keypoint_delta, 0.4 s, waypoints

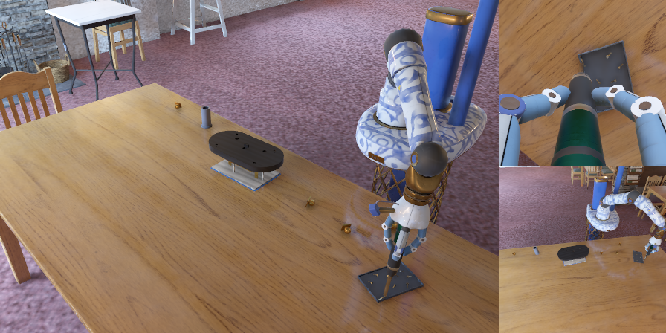R 360 769 823, -11 99 -6, 43 10 90, 22, tips 0 -23 146, 16 9 146, -14 8 146. Base. Camera 933, 0 54 84, 100 0 0

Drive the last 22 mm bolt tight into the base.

R565514546447472466443491453t501530482i464475465m531480475 B500500500
